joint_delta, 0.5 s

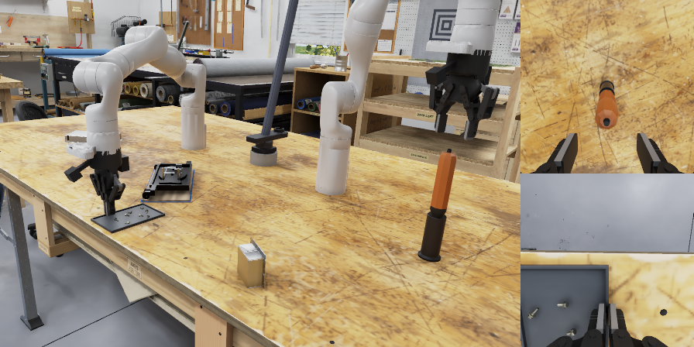R joints 32 73 -4 31 3 77 -33, 649 61 788, -1 1 -100, 1 -100 -1, 3. L joints -61 18 4 88 -1 74 85, 251 715 1052, 0 0 -100, -35 -94 0, 60. Camera 1137 976 1203, -72 -62 -31, -67 74 5

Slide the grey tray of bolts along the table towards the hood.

R462459503593506447525497
